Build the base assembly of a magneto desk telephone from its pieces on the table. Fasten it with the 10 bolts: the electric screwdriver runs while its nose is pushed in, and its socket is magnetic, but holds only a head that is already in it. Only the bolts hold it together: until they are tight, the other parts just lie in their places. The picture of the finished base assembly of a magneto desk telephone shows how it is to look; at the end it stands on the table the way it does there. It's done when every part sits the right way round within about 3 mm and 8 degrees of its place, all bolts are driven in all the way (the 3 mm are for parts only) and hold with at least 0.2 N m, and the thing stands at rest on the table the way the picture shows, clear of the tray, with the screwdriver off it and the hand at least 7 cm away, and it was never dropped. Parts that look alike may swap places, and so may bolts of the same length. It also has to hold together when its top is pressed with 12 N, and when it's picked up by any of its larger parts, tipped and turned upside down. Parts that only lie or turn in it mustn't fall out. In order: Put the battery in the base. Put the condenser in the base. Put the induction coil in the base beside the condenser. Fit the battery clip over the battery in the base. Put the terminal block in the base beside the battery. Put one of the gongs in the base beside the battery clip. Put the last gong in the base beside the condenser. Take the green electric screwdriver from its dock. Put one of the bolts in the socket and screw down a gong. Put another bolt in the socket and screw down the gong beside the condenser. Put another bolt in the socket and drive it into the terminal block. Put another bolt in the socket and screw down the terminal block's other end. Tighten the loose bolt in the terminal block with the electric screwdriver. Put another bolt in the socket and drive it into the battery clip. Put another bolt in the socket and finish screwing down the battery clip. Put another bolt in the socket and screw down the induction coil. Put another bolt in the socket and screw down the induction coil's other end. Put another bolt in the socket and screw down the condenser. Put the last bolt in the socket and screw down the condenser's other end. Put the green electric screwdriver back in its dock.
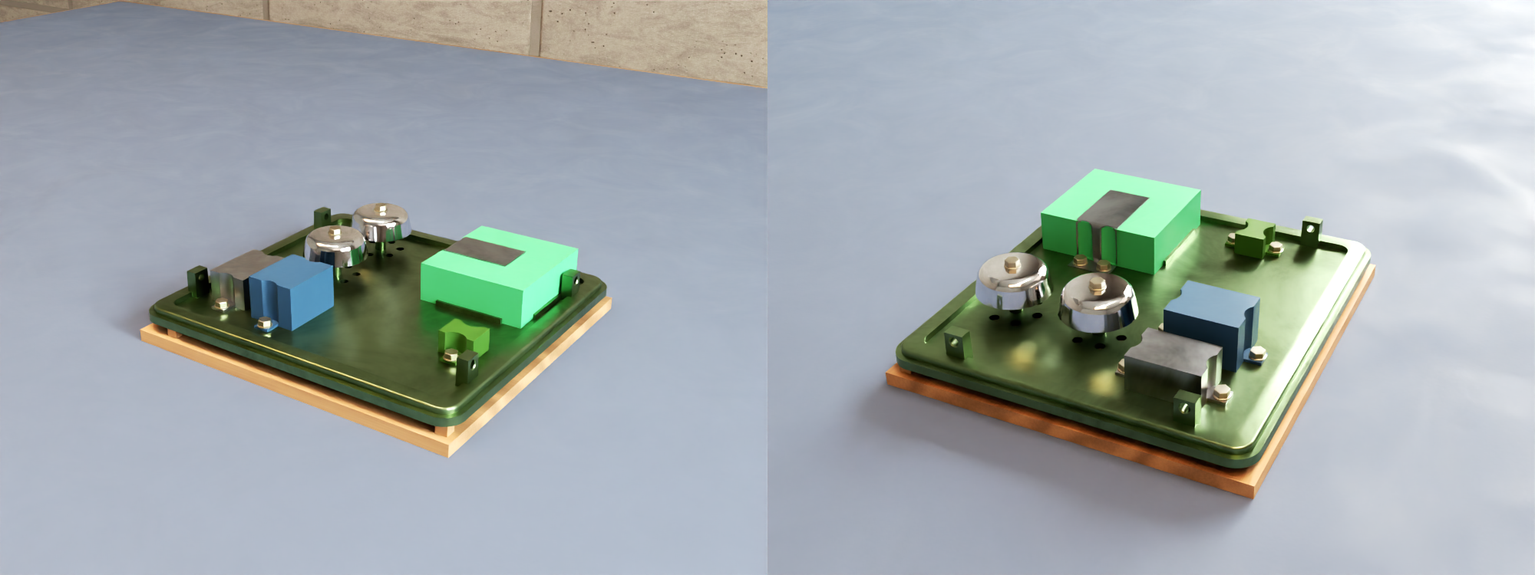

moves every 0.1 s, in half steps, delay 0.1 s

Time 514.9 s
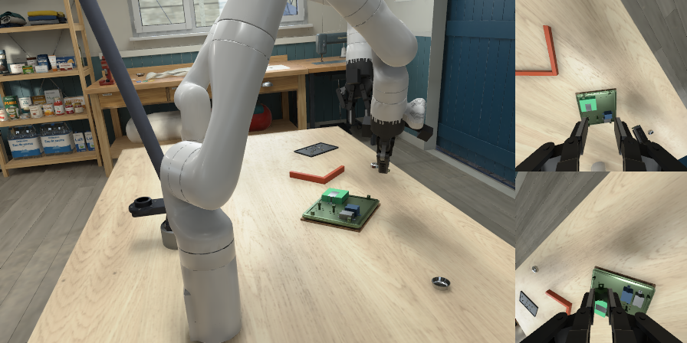C520 R568588494507593535463536414017e509461438 L563569539495596472580487442037e501467592

R466550568470512509500e447568644 L465506586519518494500
R466558568470512509500e450584643 L464508596522518493500
R469562563470512509500 L463504594522518493500
R477560547474512506500 L465502590519518494500e452478506
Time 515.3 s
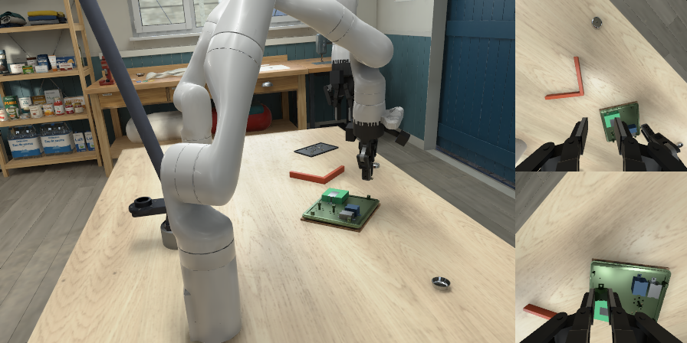C520 R561600510503599512452512413017e498478472 L555570560498599489571493429037e489461594

R483554532479510505500e500564559 L468504576518516496500
R491540518486506504500 L477504556515512497500
R496526507492504502500 L486502535510508499500
R500514500 L493502521505504498500
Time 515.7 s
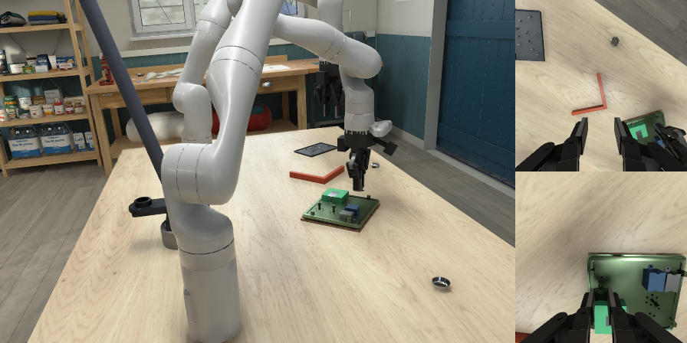C520 R558609514501600501448501415017e498488480 L550571572500600498564499423037e483458594

L498500508
hold
R500500500
hold
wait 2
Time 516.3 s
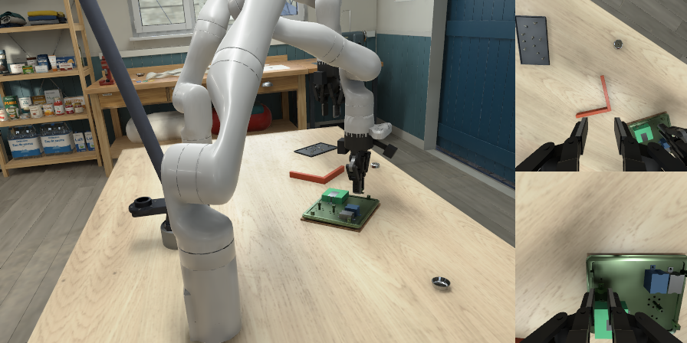C520 R558610514501600500447501415017e498489482 L550571574500600500563500422037e481457594

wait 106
R500502500
R500506500
R498510499
R498516499
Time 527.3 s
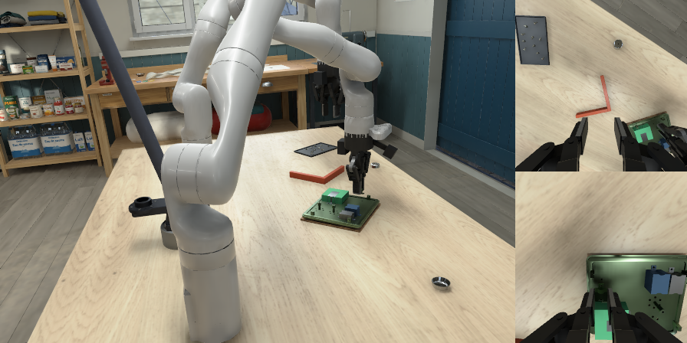C520 R558611514501600500447501415017e498489482 L550571574500600500563500422037e481458594

R500518500
R501518498
R500512500
R500510500
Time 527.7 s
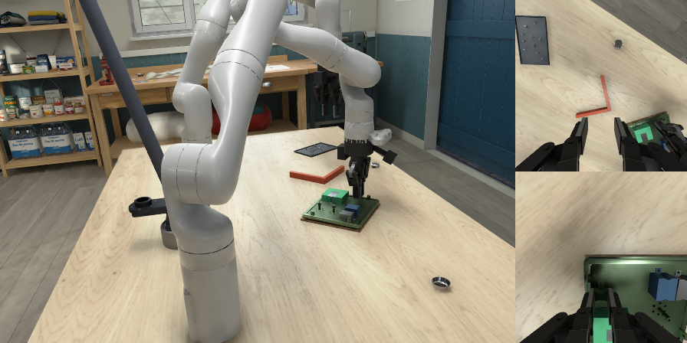C520 R558614514501600500447501415017e499491483 L550571574500600500563500422037e481457594

R500508500
R500506500
hold
R499502502498500499500
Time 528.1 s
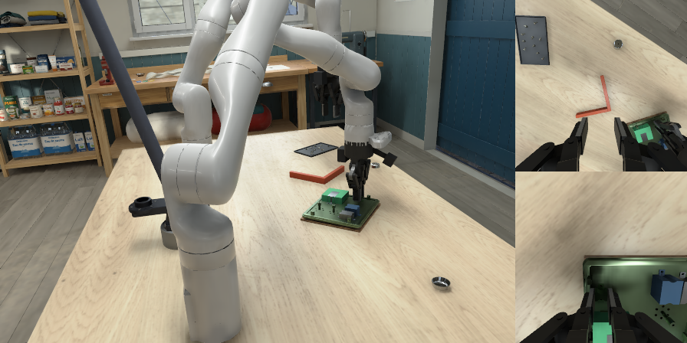C520 R558616514500600500447501415017e500492483 L550571574500600500563500422037e481457594

hold
hold
R501500498
hold
hold
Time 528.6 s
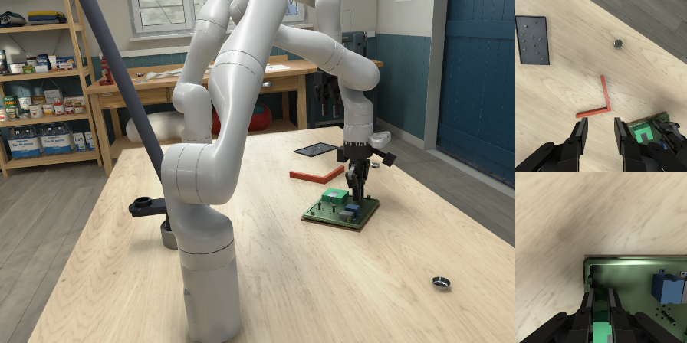C520 R558616514501600500447500415017e499492484 L550571574500600500563500422037e481457594

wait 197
R500500500500500500514
R500500500500500500508
hold
hold
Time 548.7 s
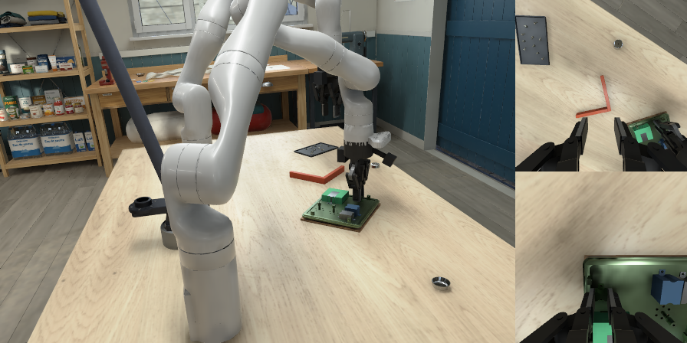C520 R558616514501600500447500415024e499492483 L550571574500600500563500422037e481457594

hold
hold
R500498500 L502502501500502500508
R500494500 L510508503500504500500
R501488498 L523518508500508500500
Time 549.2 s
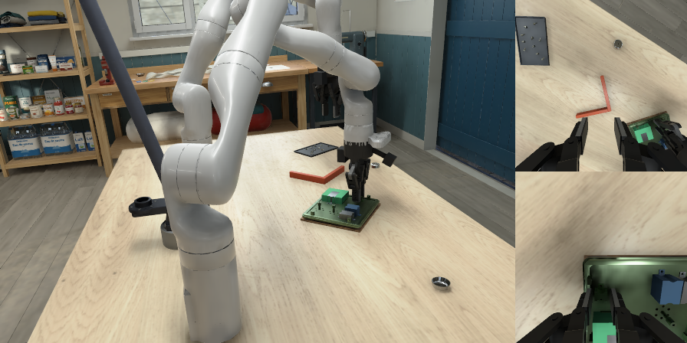C520 R558615514501600500447500415025e499492483 L550571574500600500562500422043e481458594

R500478496 L540530515500512500500
R501466489 L556542519500518500500e563542534
R505454478 L569552524500522500500
R508450459 L576560527500524500500
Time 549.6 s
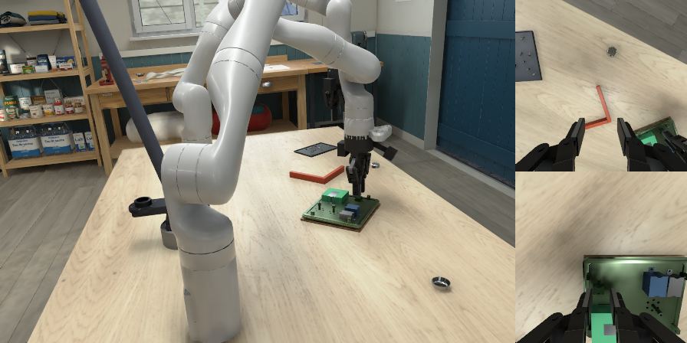C520 R558610512501600500447500415025e498489482 L559579577500600499554500416045e490463599

R512450436 L577568530500526500500
R511452420 L574574526501526498500
R513458412 L573578525501526498500
R516466407 L568578521501526498500e566574522
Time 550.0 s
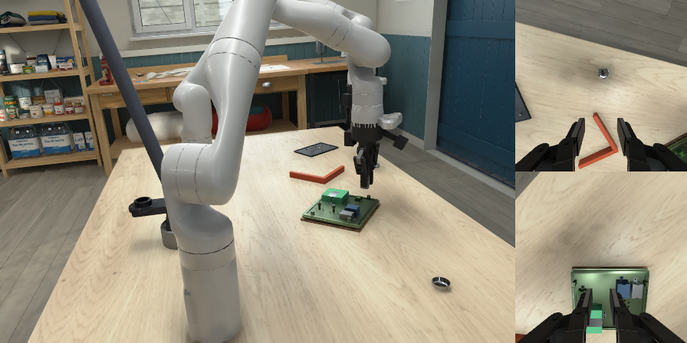C520 R560599498501600500447501415025e498480473 L575593583499600499537500407045e507477605

R518470403499500502500 L559578521501524498500
R515472399e509466453 L545572513501520498500
R515478399 L533562511501516498500
R517484400 L520548509501512498500
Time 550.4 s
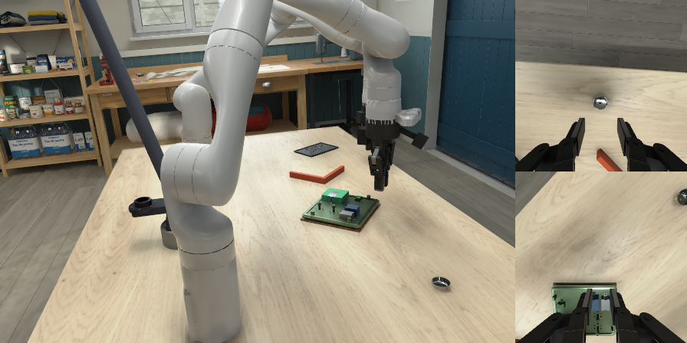C520 R564593475500600500448500415025e500469459 L587611587499600500520500402045e522495609

R520486399 L510528503
R520486399 L504514500
R515486404
R512488414
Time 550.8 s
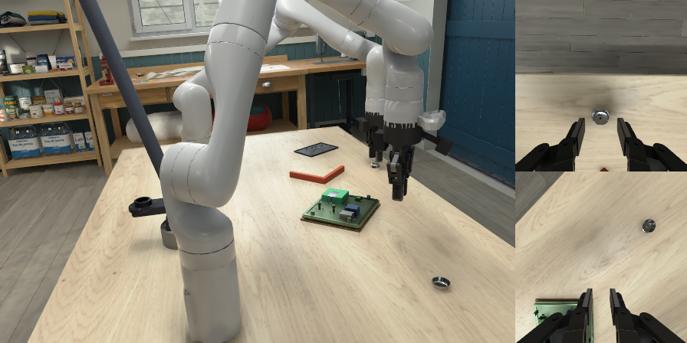C520 R568590454500600500448500415025e504464449 L589615587500600500517500401045e523498609

R511492424
R508494443 L500498500500502500500
R506498463
R503498481e503502499
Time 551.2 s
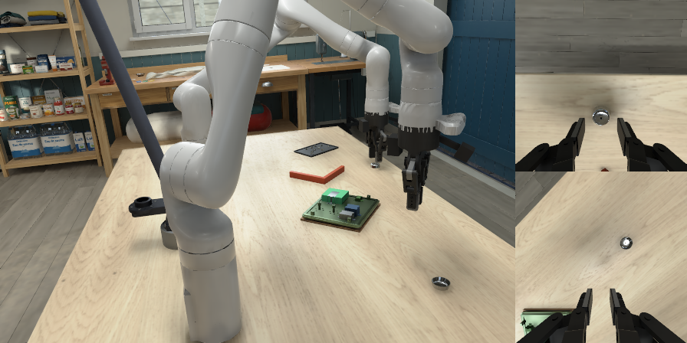C520 R570589442500600500447500415025e506462443 L589615587500600500516500401045e523497609

hold
hold
R500502500
hold
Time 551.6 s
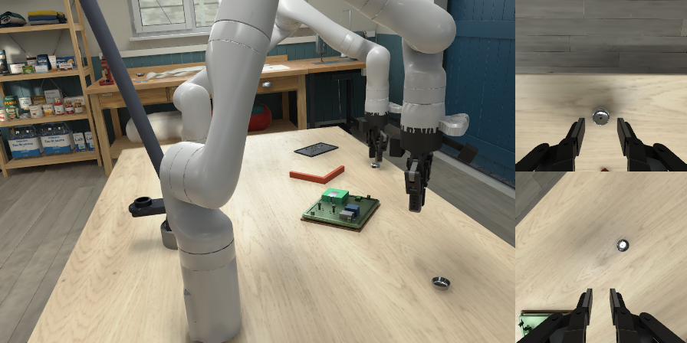C520 R570588440500600500447500415025e506462443 L589615587500600500516500401045e523497609

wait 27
L500502500
L498506499
L498512499
L500516500
